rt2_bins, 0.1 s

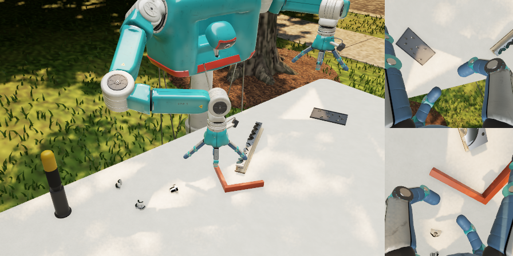R 401 -249 69, 0 0 -100, 79 -62 0, 37, tips 0 -25 111, 96 0 108, 0 25 111, -96 0 109. L 377 270 264, 0 0 -100, 48 -88 0, 37, tips 0 25 111, 95 0 110, 0 -25 111, -96 0 109. Base. Camera 1056 -825 734, -68 50 -53, 59 81 0

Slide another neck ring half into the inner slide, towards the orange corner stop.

0 125 110 127 128 128 143 180 128 128 128 128 128 128 128 128 128 128 128 128 128 128 128 128 128 128 181 128 128 128 128 128 128 128 128 128 128 128 128 128 128 128
